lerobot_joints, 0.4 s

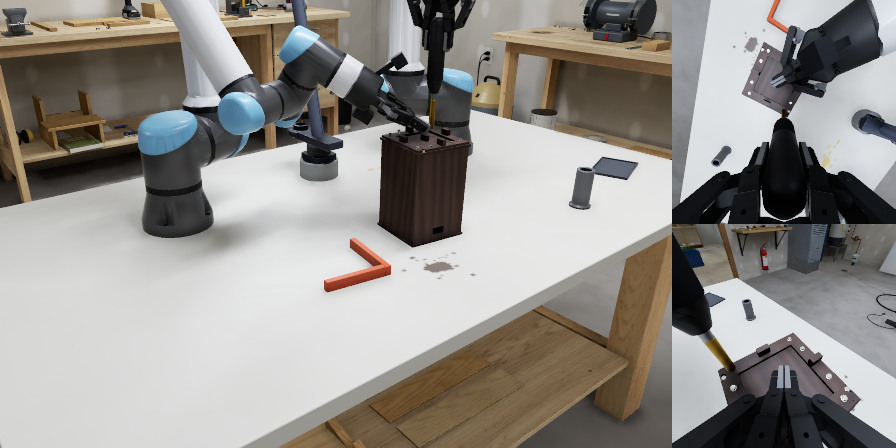R joints 23 -3 147 199 69 -14, 390 -40 229, 57 63 -53, 74 -67 0, 0. L joints 36 -3 88 85 90 -34, 360 32 382, 0 -1 -100, -94 -34 0, 33. Camera 1212 -871 544, -72 55 -42, 61 79 0
{"right_j1.pos": 23.1, "right_j2.pos": -3.1, "right_j3.pos": 146.6, "right_j4.pos": 199.4, "right_j5.pos": 69.2, "right_j6.pos": -13.8, "right_grip.pos": 0, "left_j1.pos": 36.3, "left_j2.pos": -2.8, "left_j3.pos": 87.7, "left_j4.pos": 85.4, "left_j5.pos": 89.8, "left_j6.pos": -33.7, "left_grip.pos": 38}

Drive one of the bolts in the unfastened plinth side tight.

{"right_j1.pos": 23.2, "right_j2.pos": -3.2, "right_j3.pos": 146.5, "right_j4.pos": 198.8, "right_j5.pos": 69.4, "right_j6.pos": -13.9, "right_grip.pos": 0, "left_j1.pos": 37.2, "left_j2.pos": -2.1, "left_j3.pos": 84.8, "left_j4.pos": 83.1, "left_j5.pos": 89.9, "left_j6.pos": -32.9, "left_grip.pos": 27}
